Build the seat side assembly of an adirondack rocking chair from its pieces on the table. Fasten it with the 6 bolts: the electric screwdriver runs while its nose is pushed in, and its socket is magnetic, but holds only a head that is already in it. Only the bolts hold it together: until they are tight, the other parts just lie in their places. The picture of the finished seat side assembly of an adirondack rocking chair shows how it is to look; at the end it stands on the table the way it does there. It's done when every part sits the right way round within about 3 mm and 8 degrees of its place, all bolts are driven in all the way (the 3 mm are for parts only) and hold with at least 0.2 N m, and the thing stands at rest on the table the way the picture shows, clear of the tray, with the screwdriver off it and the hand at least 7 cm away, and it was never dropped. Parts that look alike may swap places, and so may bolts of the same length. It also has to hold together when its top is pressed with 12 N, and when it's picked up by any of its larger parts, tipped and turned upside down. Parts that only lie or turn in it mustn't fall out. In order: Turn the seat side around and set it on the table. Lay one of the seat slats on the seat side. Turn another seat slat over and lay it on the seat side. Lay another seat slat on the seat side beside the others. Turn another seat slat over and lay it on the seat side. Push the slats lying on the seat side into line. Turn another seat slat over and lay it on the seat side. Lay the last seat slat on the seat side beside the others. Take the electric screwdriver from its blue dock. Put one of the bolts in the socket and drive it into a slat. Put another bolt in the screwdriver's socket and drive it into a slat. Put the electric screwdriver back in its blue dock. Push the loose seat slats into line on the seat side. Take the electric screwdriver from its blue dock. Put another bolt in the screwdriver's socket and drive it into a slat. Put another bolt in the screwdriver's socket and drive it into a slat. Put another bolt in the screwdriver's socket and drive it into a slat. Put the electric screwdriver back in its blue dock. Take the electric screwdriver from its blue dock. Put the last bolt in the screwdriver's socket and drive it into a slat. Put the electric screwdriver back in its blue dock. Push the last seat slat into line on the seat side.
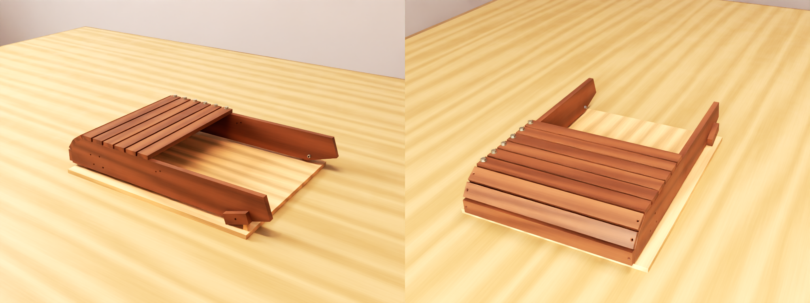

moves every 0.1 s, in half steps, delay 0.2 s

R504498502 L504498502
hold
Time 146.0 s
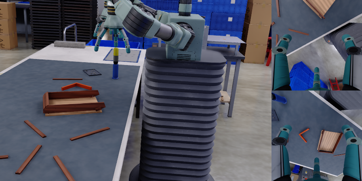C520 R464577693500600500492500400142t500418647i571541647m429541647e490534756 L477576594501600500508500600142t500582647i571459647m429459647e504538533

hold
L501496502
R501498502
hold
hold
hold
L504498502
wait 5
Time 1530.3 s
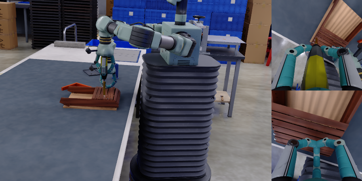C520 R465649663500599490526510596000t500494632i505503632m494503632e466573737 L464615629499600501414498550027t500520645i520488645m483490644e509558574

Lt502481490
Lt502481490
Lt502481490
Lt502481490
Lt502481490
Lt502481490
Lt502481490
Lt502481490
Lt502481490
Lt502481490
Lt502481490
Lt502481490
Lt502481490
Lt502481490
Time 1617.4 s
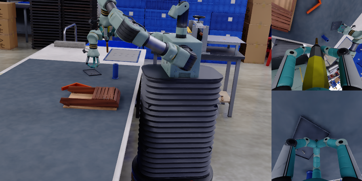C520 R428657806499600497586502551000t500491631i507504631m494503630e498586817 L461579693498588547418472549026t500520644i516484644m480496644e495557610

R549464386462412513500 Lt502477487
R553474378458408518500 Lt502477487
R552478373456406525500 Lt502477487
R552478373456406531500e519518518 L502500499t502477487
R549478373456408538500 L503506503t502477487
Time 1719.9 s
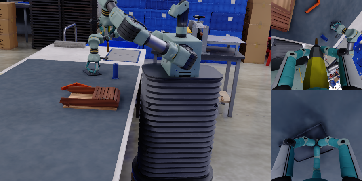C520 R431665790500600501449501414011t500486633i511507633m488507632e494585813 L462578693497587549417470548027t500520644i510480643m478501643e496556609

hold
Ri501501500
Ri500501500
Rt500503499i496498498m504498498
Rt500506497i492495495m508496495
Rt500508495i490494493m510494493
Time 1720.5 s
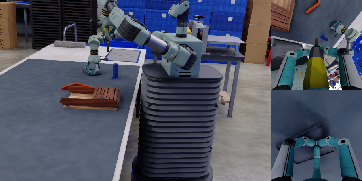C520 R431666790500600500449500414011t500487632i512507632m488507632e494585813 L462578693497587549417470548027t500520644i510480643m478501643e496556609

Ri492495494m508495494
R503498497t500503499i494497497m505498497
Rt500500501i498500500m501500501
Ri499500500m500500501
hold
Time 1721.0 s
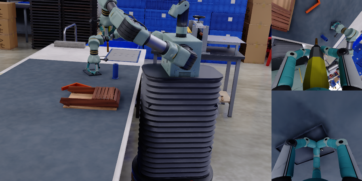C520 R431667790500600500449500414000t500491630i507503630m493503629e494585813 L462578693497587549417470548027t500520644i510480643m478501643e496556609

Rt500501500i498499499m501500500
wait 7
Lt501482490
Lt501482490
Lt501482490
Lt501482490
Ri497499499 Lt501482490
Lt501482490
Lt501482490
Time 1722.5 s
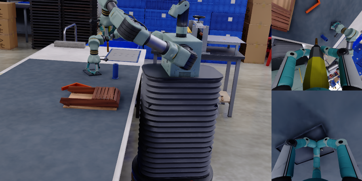C520 R431666790500600500449500414000t500491630i507504630m493504630e494585813 L462578693497587549417470548027t500520644i510480643m478501643e496556609

Lt501482490
Lt501482490
Lt501482490i479522483
Rt500501500 Lt501482490
Lt501482490
Lt501482490
Lt501482490
Lt501482490
Lt501482490
Ri497499498 Lt501482490
Lt501482490
Lt501482490
Lt501482490
R502498499 Lt501482490
R502494499 Lt501482490
R502484499 Lt501482490
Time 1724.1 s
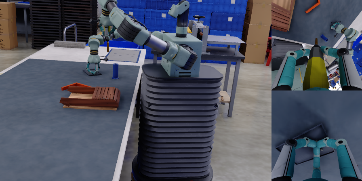C520 R431666790500600500449500414000t500491631i507504630m493504630e494585813 L462578693497587549417470548027t500520644i510480643m478501643e496556609

R503466497498498501500 Lt501482490
R503448495498492501500m502499499 Lt501482490
R507434489496480501500 Lt501482490
R512430480493462501500t500501500 Lt501482490
R518436468488438502500 Lt501482490
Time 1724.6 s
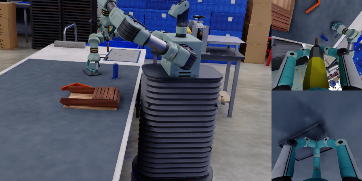C520 R431660789500600500452499412000t500491631i507504631m493504630e495582813 L462578693497587549417471548027t500520644i510480643m478501643e496556609

R522446457484414505500e513478507 Lt501482490
R524460450479392509500 Lt501482490
R527470445476378515500 Lt501482490
R530476442474372519500i496498497 Lt501482490
R532480441473370524500 Lt501482490
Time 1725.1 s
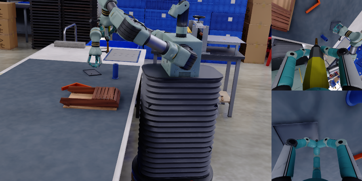C520 R434651781499599488507489401000t500491631i507504631m493504630e499578816 L462578693497587549417470548027t500520644i510480643m478501643e496556609

R532482441474370529500 Lt501482490
R531482439472370533500 Lt501482490
R532482438473370537500e510512510 Lt501482490
R532482438473372543500 Lt501482490
R533482440474374547500 Lt501482490
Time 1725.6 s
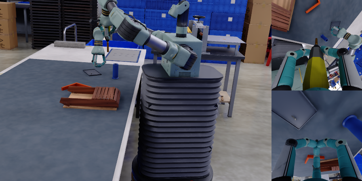C520 R440648769500595470582483446000t500491631i506504631m493504630e502581819 L462578693497587549417470548027t500520644i510480643m478501643e496556609

R532482441473378553500 Lt501482490
R531482439474380557500 Lt501482490
R528484439472382561500 Lt501482490
R528484439473382565500e505520509 Lt501482490
R527484442474386570500 L503498497t501482490
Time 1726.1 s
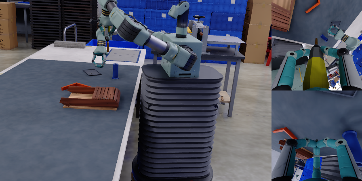C520 R446645757500588453595514527000t500491631i506504631m493504630e505585822 L462578693497587549417470548027t500520644i510480643m478501643e496556609

R528482439472388574500 L501502502t501482490
R528484436473392578500 L501512504t501482490
R530486435473394581500 L499522511t501482490i480523482
R531484436472398587500 L499532518t501482490
R532484438472400590500 L502542524t501482490
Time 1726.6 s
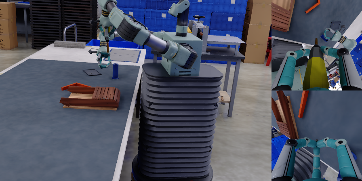C520 R451642745501578438535558574000t500491631i506504631m493504630e507589824 L461580694497587549417470548027t500520644i510480643m478501643e495556609

R533484440472404592500 L503548529t501482490
R532484438473408597500 L504552530t501482490
R532486441474414595500 L502552532t501482490
R527488445476424589500e497526497 L502550532t501482490
R522490454479438576500 L503546529t501482490e486530521
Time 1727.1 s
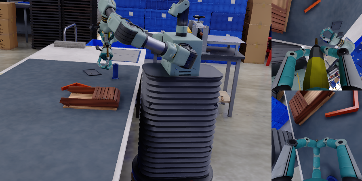C520 R457639733501566425448565556000t500491631i506504631m493504630e508596825 L461590700497587549417471548027t500520644i510480643m478501643e491562611

R514492466485456558500e495516497 L503540529t501482490
R511496478489470540500 L503536523t501482490
L503524516t501482490
L502512509t501482490
Ri496497497 Lt501482490
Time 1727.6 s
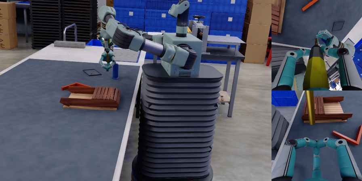C520 R460638726501558418413542528000t500491631i506504631m493504630e508599825 L461599705497587549417471548027t500520644i510480643m478501643e489567615

Lt501482490
Lt501482490
Rt500501500 Lt501482490
Lt501482490
Lt501482490
Lt501482490
R503496497501500502500 Lt501482490
Lt501482490
Lt501482490
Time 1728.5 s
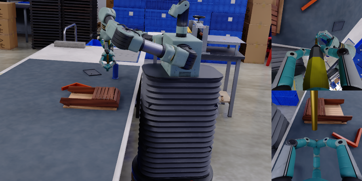C520 R460638726502557418413541527000t500491631i506504631m493504630e508599825 L461600706497587549417470548027t500520644i510480643m478501643e488568615

Lt501482490
Lt501482490
Lt501482490
Lt501482490
Lt501482490
Lt501482490
Lt501482490
Lt501482490
Lt501482490
Lt501482490
Lt501482490
Ri496497496 Lt501482490
Lt501482490
Lt501482490
Lt501482490
Lt501482490
Lt501482490
Lt501482490
Lt501482490
Lt501482490
Lt501482490
Lt501482490
Lt501482490
Lt501482490
Lt501482490m525504488
Lt501482490
Lt501482490
Lt501482490
Lt501482490
Rt500501501 Lt501482490
Lt501482490
Lt501482490
Rt500501500 Lt501482490
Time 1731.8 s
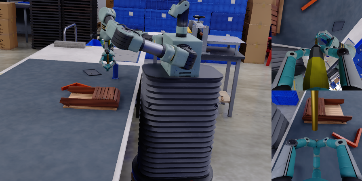C520 R460638726501558418413540527000t500491632i506504631m493504630e508599825 L461600706497587549417470548027t500520644i510480643m478501643e488568615

Lt501482490
Lt501482490
Lt501482490
Lt501482490
Lt501482490
Lt501482490
Lt501482490
Lt501482490
Lt501482490
Lt501482490
Lt501482490
Lt501482490
Lt501482490
Lt501482490
Lt501482490
Ri496496496 Lt501482490
Lt501482490
L503498500499498498500t501482490
L501506502501488494500t501482490
L499516506500478487500t501482490
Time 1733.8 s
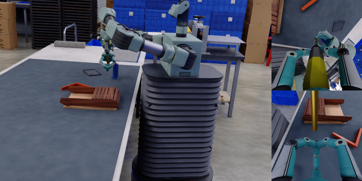C520 R460638726501558418413540527000t500491632i506504631m493504631e508599825 L461600706497587549417471548027t500520644i510480643m478501643e488568615

L498526510501468482500t501482490
L497530513499466480500t501482490
L499524511499474486500t501482490
L499516508499484493500t501482490
L502508506t501482490
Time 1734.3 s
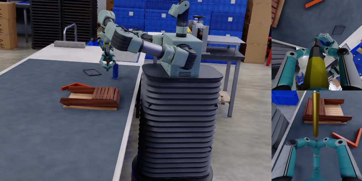C520 R460638726501558418413540527000t500491632i506504631m493504631e508599825 L460605708498588548408480532027t500520644i510480643m478501643e487570617

L503504503500504503500t501482490
L503500500500528516500t501482490
L503498500501552530500t501482490
L504496499500572541500t501482490
L504496499501582548500t501482490
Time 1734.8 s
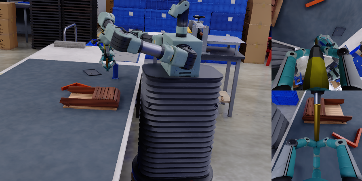C520 R460638726501558418413540527000t500491632i506504631m493504631e508599825 L460607709497588548412475540027t500520644i510480643m478501643e486571617

Rt500502499m503499499 L505496496500586551500t501482490
L503498497500588551500t501482490
L505498496500590551500t501482490
L503498497501586548500t501482490
L504500499500574541500t501482490
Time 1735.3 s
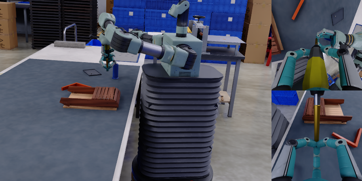C520 R460638726501558418413540527000t500491632i507504631m493504631e508599825 L460607710497587550459453578027t500520644i510480643m478501643e487572616

L504502502500554531500t501482490
L504504505500526516500t501482490
L502508506500502503500t501482490i479524481
L501510507501486492500t501482490m526505488
Rm503498498 L501512507500480487500t501482490
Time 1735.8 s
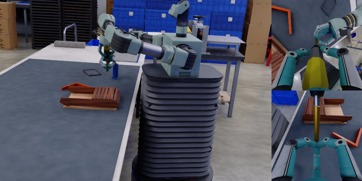C520 R460638726501558418413540527000t500492632i506504631m493504631e508599825 L460608710497586551497449586027t500519644i510480643m478501643e486572616

Rt500501500 L502512506501480489500t501482490
Ri495495495m505497497 L504510505499484493500t501482490
Rt500502498i496497497 L505508503499490496500t501482490
Rt500502498i497497497m505497497 L503504500t501481490i481526482m527504488
Rm506497497 L503498497499494496500t501481490
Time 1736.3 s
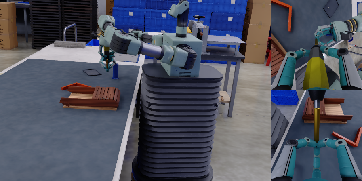C520 R460639726501558418413541527001t500492632i505504632m491505632e508599825 L460610711497586551484449585027t500519644i508479642m477502643e486573617

L502494496499492496500t501481490m528503487
Ri498497498m505497498 L503490495t501481490
Rm505497497 L502488493t501481490
Rt500502499 L502484490t501481490
L501480489t501481490m527503488
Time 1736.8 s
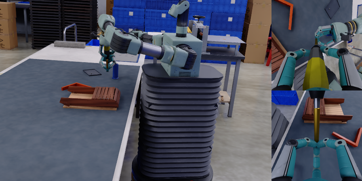C520 R460638726501558418413540527000t500492632i505504632m491505632e508599825 L460608710497586551480450584027t500519644i509479642m478502643e486572616

Rm505498497 L500478487t501481490
L500476487t501481490i481526482
Rt500503498 L501474486t501482490
Ri497497497m504498498 L503474485t501482490i482526483
L504474486t501482490
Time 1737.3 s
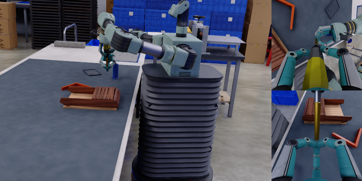C520 R460638726501558418413540527000t500492632i506504632m493504631e508599825 L460605709497586550480450584027t500520644i509480642m478501643e487571615

Rt500504498i496497497m505498498 L506478488t501482490
Ri495496496m506497497 L502498499t501482490m526503488
Rt500505497i494496495m507497496 L501504502t501482490
Rt500506496i493495494m507496495 Lt501482490
Ri492496494m508496494 Lt501482490
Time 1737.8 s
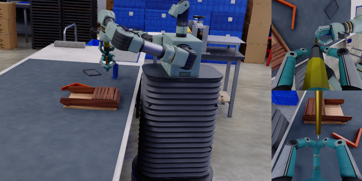C520 R460638726501558418413540527000t500493632i506503632m493503632e508599825 L460604707497586550480450584027t500520644i510480643m478501644e488569615

Rt500506496i492495494 Lt501481490
Ri491495493m509495494 Lt501481490
Rt500507495m510495493 Lt501481490
Ri490495492 Lt501482490
Lt501482490
Lt501482490
Lt501482490
Lt501482490
Lt501481490
Lt501481490
Lt501481490
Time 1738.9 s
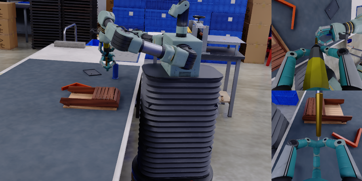C520 R460638726501558418413540527000t500494632i505503632m494503631e508599825 L460604708497586550480450584027t500520644i510480643m478501644e487570615

Lt501482490
Lt501482490i482526483
Lt501482490
Lt501482490
Lt501481490i481526482
Lt501481490i480526482m526503487
Lt501481490
Lt501481490
